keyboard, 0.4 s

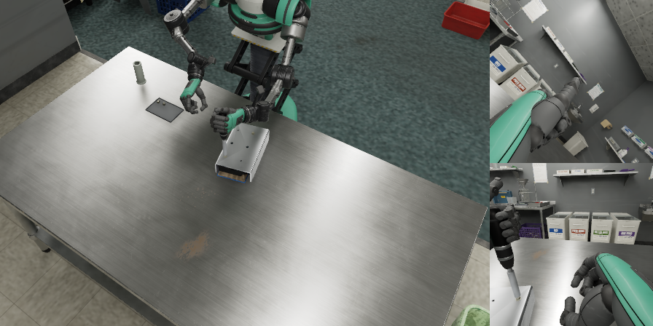R -181 1170 1210, 36 74 -57, -64 -25 -73, 6, tips 17 32 106, 18 62 107, 6 43 74, -10 40 66, -22 39 59. L -141 1057 1097, -98 -13 16, 14 18 97, 0, tips 67 -94 80, 22 -41 75, 5 -40 74, -11 -37 71, -27 -39 71. Base. Camera 1349, 0 77 63, 100 1 0

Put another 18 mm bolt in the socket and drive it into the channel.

L> r15
